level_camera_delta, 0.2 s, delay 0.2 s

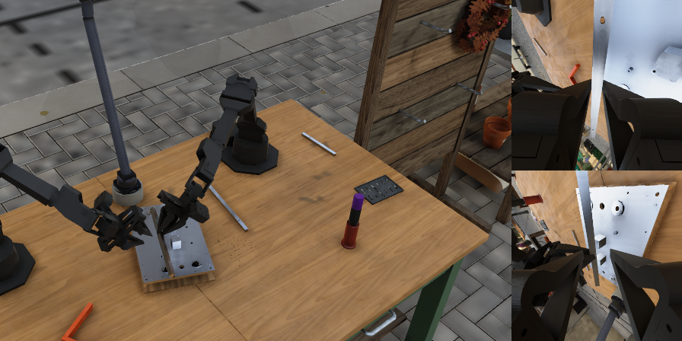R -219 1266 1259, 58 69 44, -68 70 -20, 32. L -178 1296 1313, -55 70 -45, 69 68 23, 11. Camera 2194, 4 63 78, 100 -7 0

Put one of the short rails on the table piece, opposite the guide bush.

R451515468498514511500 L525508533506500478490
